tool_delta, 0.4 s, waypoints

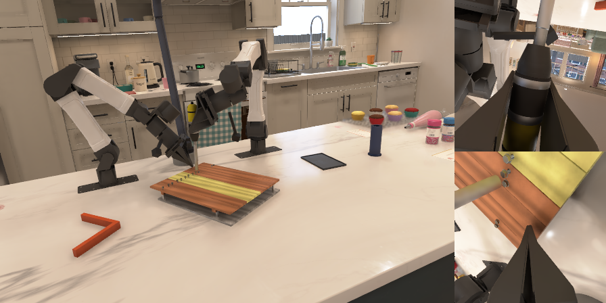R -149 359 1013, 65 76 -2, -76 66 1, 0. L -124 227 965, -93 35 -6, 6 -1 -100, 32. Camera 412, -2 30 95, 100 7 0

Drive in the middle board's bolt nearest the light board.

R500500500500500500500 L493500499500498503490
